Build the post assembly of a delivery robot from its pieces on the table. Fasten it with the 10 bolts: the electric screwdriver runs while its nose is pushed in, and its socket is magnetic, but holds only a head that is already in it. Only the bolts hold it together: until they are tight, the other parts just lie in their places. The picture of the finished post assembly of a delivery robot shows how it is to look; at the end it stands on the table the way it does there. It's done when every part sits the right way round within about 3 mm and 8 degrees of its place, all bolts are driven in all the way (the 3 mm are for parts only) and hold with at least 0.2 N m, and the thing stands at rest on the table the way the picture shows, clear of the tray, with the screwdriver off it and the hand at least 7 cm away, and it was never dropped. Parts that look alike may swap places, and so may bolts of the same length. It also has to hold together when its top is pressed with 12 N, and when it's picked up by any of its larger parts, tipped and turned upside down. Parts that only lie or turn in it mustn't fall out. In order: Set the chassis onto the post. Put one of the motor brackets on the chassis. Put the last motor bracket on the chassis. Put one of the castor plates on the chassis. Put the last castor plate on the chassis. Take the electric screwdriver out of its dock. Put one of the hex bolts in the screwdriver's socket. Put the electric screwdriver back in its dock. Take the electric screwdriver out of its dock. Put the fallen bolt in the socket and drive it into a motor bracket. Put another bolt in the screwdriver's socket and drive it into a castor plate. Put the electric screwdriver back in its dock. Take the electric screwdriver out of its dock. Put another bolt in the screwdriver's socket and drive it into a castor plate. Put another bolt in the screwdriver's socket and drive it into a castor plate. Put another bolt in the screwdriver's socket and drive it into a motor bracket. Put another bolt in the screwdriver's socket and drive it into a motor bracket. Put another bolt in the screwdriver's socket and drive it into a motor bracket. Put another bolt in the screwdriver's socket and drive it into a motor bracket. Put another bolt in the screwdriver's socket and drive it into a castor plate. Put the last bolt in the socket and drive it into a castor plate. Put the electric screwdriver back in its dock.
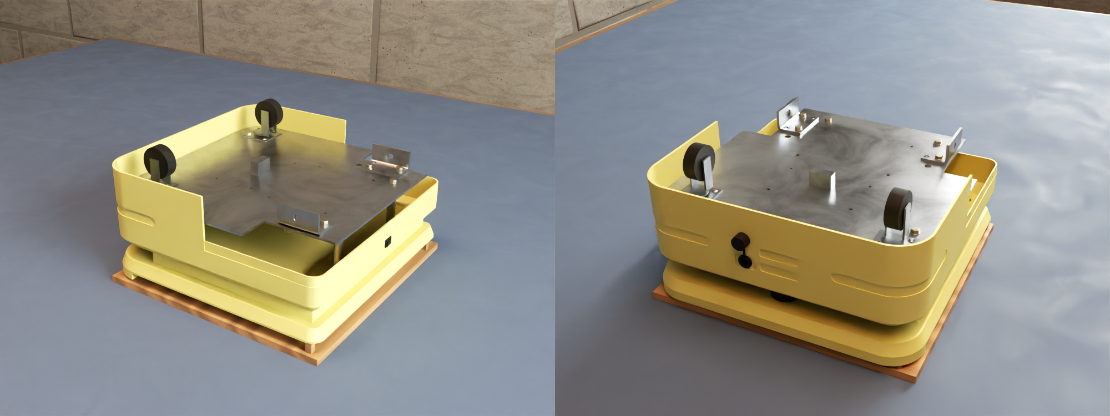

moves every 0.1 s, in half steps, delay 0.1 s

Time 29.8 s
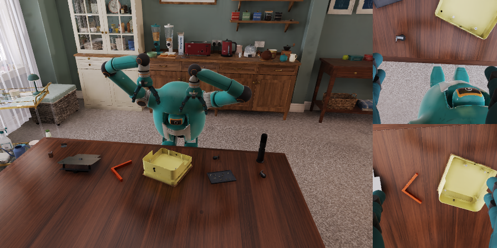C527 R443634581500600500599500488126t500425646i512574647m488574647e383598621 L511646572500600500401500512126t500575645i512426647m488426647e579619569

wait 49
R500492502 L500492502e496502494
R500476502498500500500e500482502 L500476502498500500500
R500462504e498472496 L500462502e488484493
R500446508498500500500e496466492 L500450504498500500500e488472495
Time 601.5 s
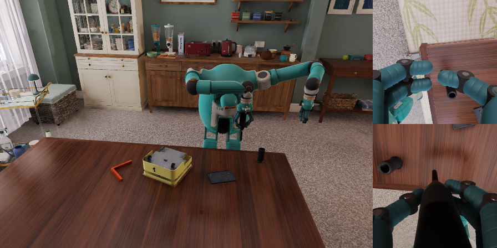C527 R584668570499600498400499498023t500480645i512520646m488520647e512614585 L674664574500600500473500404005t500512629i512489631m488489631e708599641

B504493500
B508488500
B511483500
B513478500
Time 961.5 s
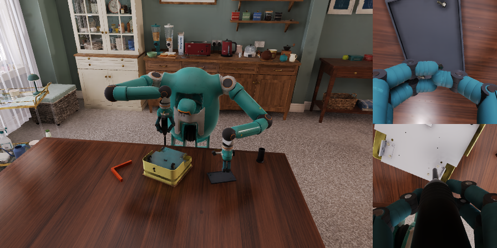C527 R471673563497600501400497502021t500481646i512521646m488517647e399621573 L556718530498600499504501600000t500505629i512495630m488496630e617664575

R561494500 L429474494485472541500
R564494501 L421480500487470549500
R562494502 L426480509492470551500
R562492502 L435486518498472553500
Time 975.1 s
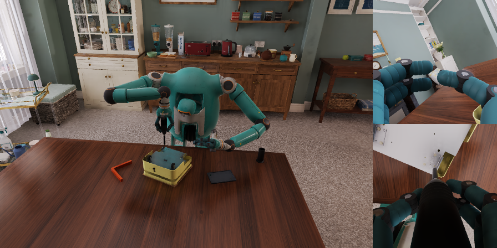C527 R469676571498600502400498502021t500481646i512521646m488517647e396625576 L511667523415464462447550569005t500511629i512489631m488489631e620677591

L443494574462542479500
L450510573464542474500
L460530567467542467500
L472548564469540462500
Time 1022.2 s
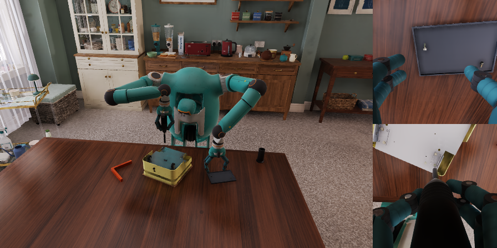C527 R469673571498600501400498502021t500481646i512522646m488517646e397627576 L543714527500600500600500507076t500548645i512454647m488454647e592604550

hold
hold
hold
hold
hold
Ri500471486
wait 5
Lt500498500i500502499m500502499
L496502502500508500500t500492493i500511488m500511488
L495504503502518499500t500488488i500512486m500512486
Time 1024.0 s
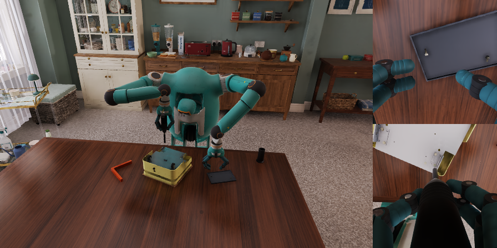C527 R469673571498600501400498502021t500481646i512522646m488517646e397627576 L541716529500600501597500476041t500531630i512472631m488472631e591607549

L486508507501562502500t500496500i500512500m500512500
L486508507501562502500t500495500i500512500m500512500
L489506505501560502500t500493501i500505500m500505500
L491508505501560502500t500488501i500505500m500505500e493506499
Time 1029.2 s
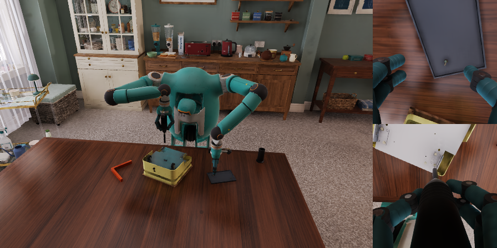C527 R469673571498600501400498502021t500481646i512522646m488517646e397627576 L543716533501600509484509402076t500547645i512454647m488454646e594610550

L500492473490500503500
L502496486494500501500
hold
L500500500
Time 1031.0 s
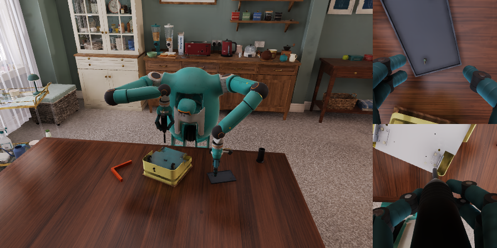C527 R469673571498600501400498502021t500481646i512522646m488517646e397627576 L542714526500600500486500401068t500544643i512458644m488458644e595608550

L485516514503464501500t500489488i500511489m500511489
L481518516503450501500t500492493i500510496m500510496
L485518514502444499500i500510499m500510499
L489514510499442498500t500497499i500513499m500512499e483500493
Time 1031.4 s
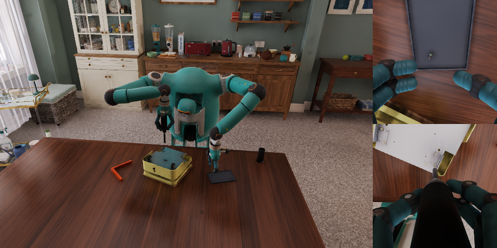C527 R469673571498600501400498502021t500481646i512522646m488517646e397627576 L539718530500600502516502401039t500529630i512474631m488473631e592610549

L496510505497444499500t500496500i500513500m500512500
L499508503498448501500t500493500i500511500m500511500
L500504500498460501500t500488500i500505500m500505500
L502502499499474498500t500489500i500503500m500504500
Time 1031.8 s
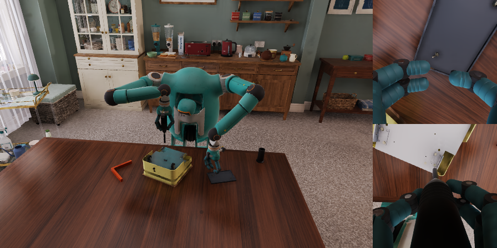C527 R469673571498600501400498502021t500481646i512522646m488517646e397627575 L538720530500600500556500417017t500522630i512488631m488487631e590610548

Lt500490500
L500500500500498500500t500501499i500503499m500504499
Lt500498497i500506497m500506497
Lt500494495i500508496m500508496
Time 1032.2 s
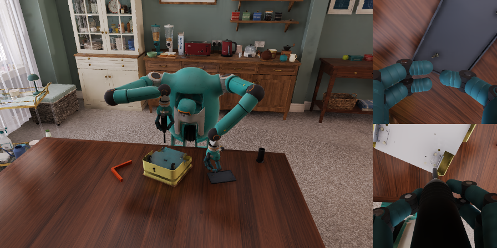C527 R469673571498600501400498502021t500481646i512522646m488517646e397627575 L538720530500600500560500420008t500515629i512490630m488490630e589610548

Lm500506497
hold
Lt500502504i500494503m500493503
hold
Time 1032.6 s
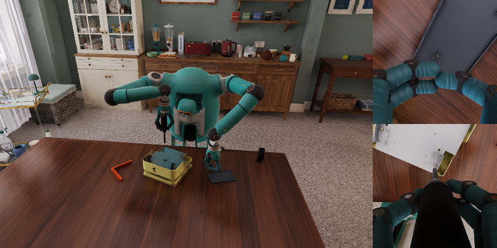C527 R469673571498600501400498502021t500481646i512522646m488517646e397627575 L538720530500600500560500420000t500509625i512497627m488497627e589610548

Li500494503m500494503
hold
hold
hold
L500504500500502504500
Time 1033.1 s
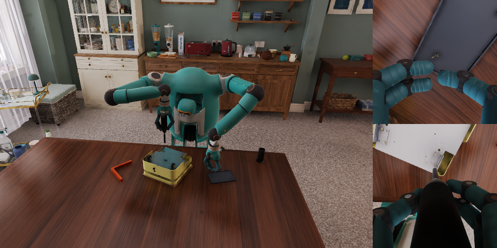C527 R469673571498600501400498502021t500481646i512522646m488517646e397627575 L538720530500600500560500420005t500512629i512490631m488490630e589610548

L500512500500506513500e519506506
L503522501499510521500
L503532501498510521500
L499538503497508517500
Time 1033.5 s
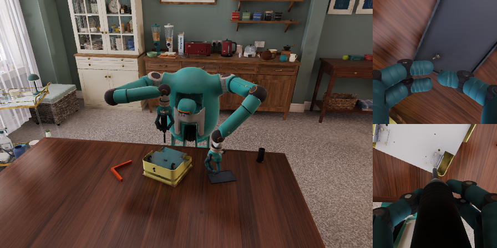C527 R469673571498600501400498502021t500481646i512522646m488517646e397627576 L538725531488599500555507417005t500512629i512490631m488490630e595614550

L500530500
L499518498
L498512501
L500508500
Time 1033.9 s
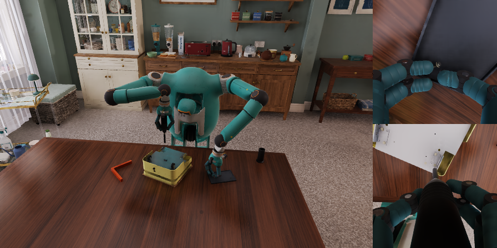C527 R469673571498600501400498502021t500481646i512522646m488517646e397627576 L538729530484599500553508416005t500512629i512490631m488490630e596618550

hold
L500500500501500502500
hold
hold
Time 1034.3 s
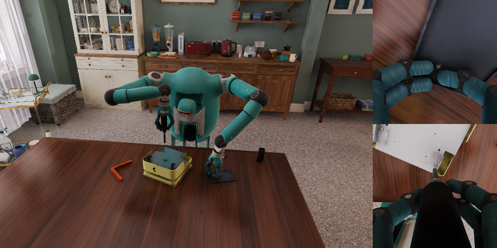C527 R469673571498600501400498502021t500481646i512522646m488517646e397627576 L538730530483599500553509416005t500512629i512490631m488490630e596619550

hold
hold
hold
hold
L500502500
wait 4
L500502500
Lt500495500i500505500m500505500
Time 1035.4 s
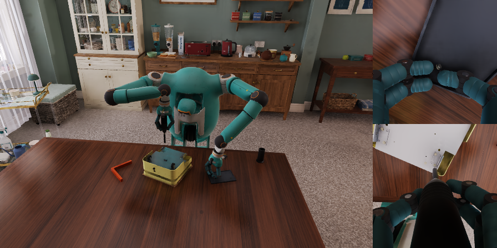C527 R469673571498600501400498502021t500481646i512522646m488517646e397627576 L538731530483599500553509416005t500512629i512490631m488490630e596619550

hold
Lt500495500i500505500m500505500
Lt500499500i500501500m500501500
L500502500t500498498i500502498m500501499
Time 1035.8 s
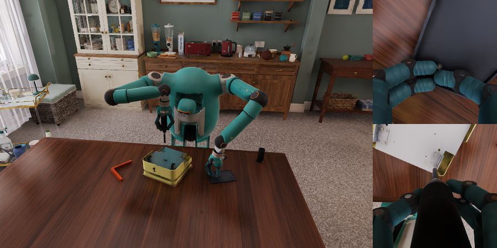C527 R469673571498600501400498502021t500481646i512522646m488517646e397627576 L538731530483599500553509416000t500508630i512494631m488494631e596619550

hold
Lt500497498i500503498m500501499
Li500502500
Lt500499500m500501500
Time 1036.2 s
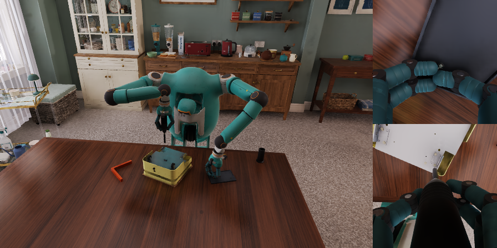C527 R469673571498600501400498502021t500481646i512522646m488517646e397627576 L538731530483599500553509416000t500506628i512495629m488495630e596620549

hold
L500502500
hold
hold
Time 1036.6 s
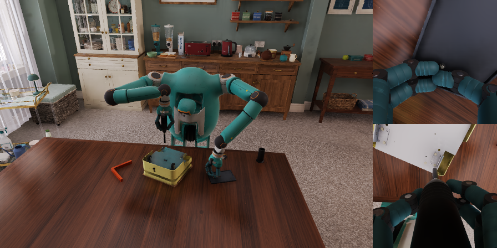C527 R469673571498600501400498502021t500481646i512522646m488517646e397627576 L538731530483599500553509416000t500506628i512496630m488495630e596620549

hold
hold
hold
hold
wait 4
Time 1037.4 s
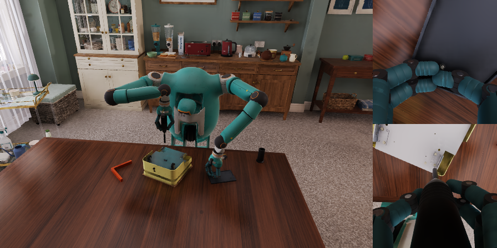C527 R469673571498600501400498502021t500481646i512522646m488517646e397627576 L538731530483599500553509416000t500506628i512496630m488495630e596620549

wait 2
Lt500498499m500502499
L500500500
L500496500
L500490500i500501500
L499482498
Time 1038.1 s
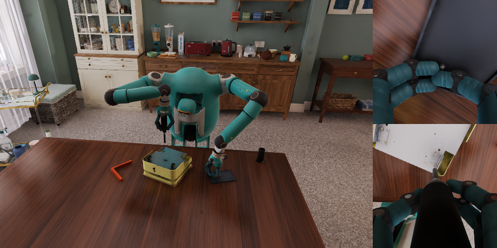C527 R469673571498600501400498502021t500481646i512522646m488517646e397627576 L538731531483599500553509416000t500505628i512496630m488496630e596619549

L500474500
L500470500i500501499
L498474501
L498484501
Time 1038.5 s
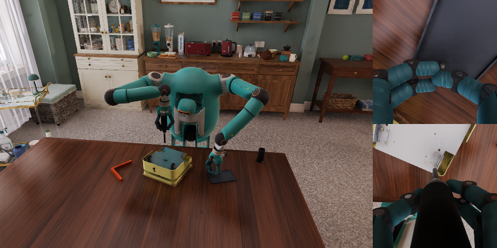C527 R469673571498600501400498502021t500481646i512522646m488517646e397627576 L538726530483599500553509416000t500505628i512496630m488496630e597616550

L500492500
L500498500
hold
hold
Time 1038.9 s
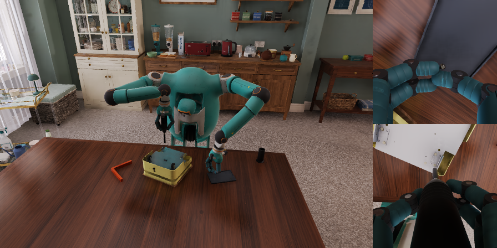C527 R469673571498600501400498502021t500481646i512522646m488517646e397627576 L538723530483599500553509416000t500505628i512496630m488496630e598615551

Rt500530484
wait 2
L500502500
L500506500
L501514502
L503522501
L502526499499500498500
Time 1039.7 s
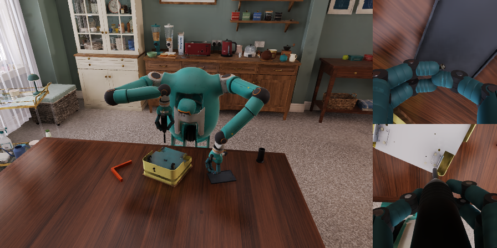C527 R469673571498600501400498502021t500481646i512522646m488517646e397627576 L538725531483599500553509416000t500505628i512496630m488496630e598616550

L501522497
L499514498
L500508500
L500504500
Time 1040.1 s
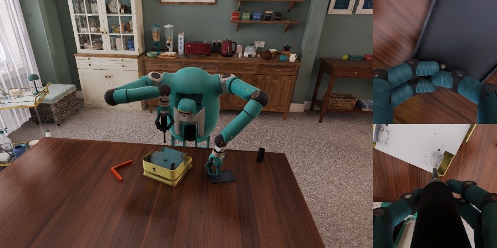C527 R469673571498600501400498502021t500481646i512522646m488517646e397627576 L538730530484599500553508416000t500505628i512496630m488496630e596619550

hold
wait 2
L500500500
hold
Lt500502500i500498500m500499500
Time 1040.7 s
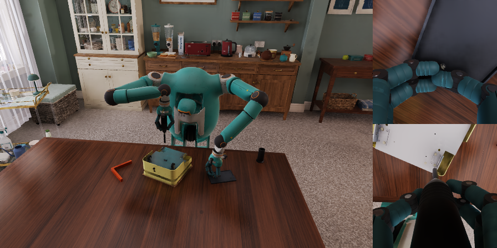C527 R469673571498600501400498502021t500481646i512522646m488517646e397627576 L538730530484599500553508416000t500505628i512496630m488496630e596620550

Lt500506501i500494500m500494500
Lt500509502i500491501m500492501
Lt500507501m500493501
hold
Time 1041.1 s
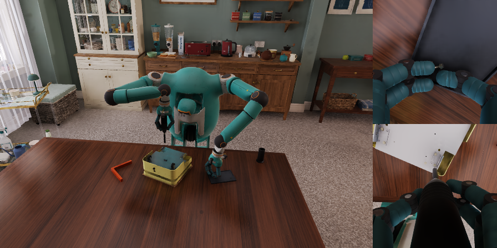C527 R469673571498600501400498502021t500481646i512522646m488517646e397627576 L538730530484599500553508416005t500512629i512490630m488490630e596620550

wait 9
Lt500498500i500502500m500502500
L500492500t500497499i500502499m500502499
L501482502t500495498i500504498m500504498e500482500
L500468500t500492496i500506497m500506497
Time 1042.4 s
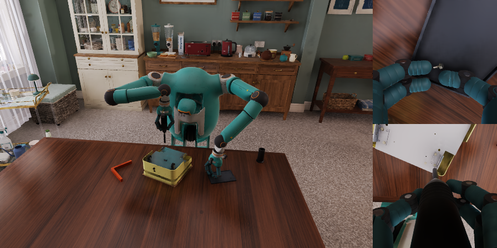C527 R469673571498600501400498502021t500481646i512522646m488517646e397627576 L538730530484599500553508416007t500513629i512488631m488488631e597619550

L500458500t500494497
L499460498t500503502i500498501m500498501
L500474500i500496502
L500488500
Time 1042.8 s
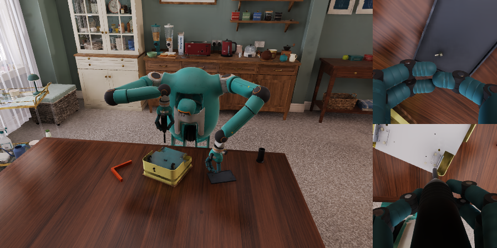C527 R469673571498600501400498502021t500481646i512522646m488517646e397627575 L538722530484599499553508416000t500507626i512493628m488493628e598613551

L500494500m500499501
hold
hold
hold
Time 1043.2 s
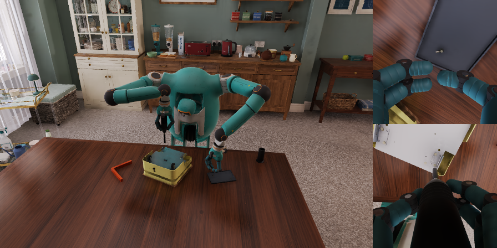C527 R469673571498600501400498502021t500481646i512522646m488517646e397627575 L538720530484599500553508416005t500511629i512489630m488490630e599612551

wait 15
L498500505502500499500t500508500i500492500m500492500
L493496513505500497500t500516500i500484500m500484500
L484492522511500495500t500521503i500477505m500477505
L474488533514502493500t500519510i500474516m500474516
L473494539515502490500t500521516i500483514m500482514
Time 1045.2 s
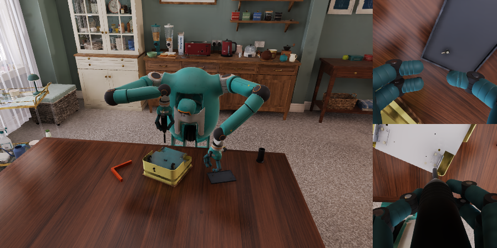C527 R469673571498600501400498502021t500481646i512522646m488517646e397627575 L536719533486599504553511416033t500526630i512475632m488476632e597612550

L480510531513502491500t500515512e465506489
L487524518509500495500i500495503m500495503
L495530507
L499528503
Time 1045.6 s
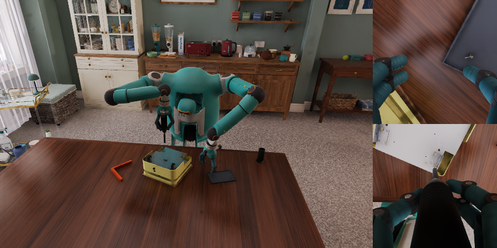C527 R469673571498600501400498502021t500481646i512522646m488517646e397627576 L532720539492599513553515417073t500547646i512457646m488457646e590613548

L502520499m500499500
L504512498
L507506501
L513502503
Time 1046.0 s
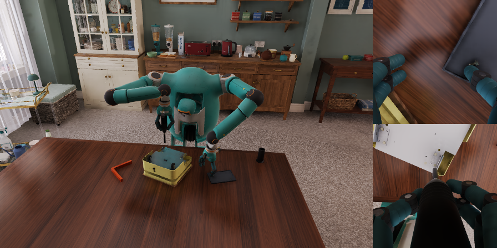C527 R469673571498600501400498502021t500481646i512522646m488517646e397627576 L532725540492599513553516417076t500547646i512454647m488454647e590617548

L515502503
L515502503
L515500503
L515500503
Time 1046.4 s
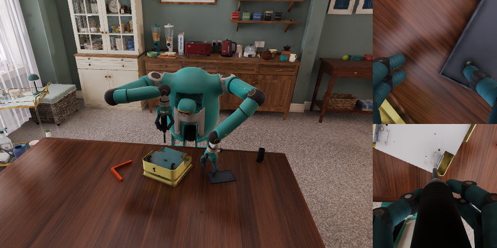C527 R469673571498600501400498502021t500481646i512522646m488517646e397627576 L535725540492599513553515417076t500547646i512454647m488454647e592616549

L515500503
L513492503
L508474503e507478505
L508462494499500498500
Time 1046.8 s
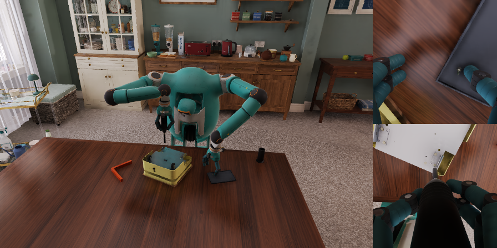C527 R469673571498600501400498502021t500481646i512522646m488517646e397627576 L538725541492599513553516417076t500547646i512454647m488454647e595616549

L516462483494500496500
L523470475489500492500
L530476467486500489500
L531484468486500491500
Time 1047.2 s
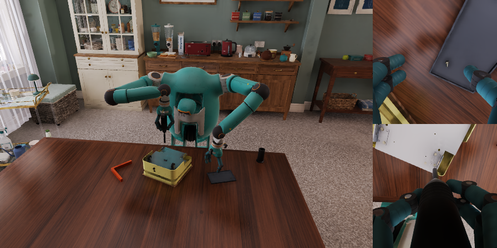C527 R469673571498600501400498502021t500481646i512522646m488517646e397627576 L541717538495599509554510416076t500547646i512454647m488454647e597609551

L526490476490500494500
L515494486494500496500
L505498493496500497500
hold
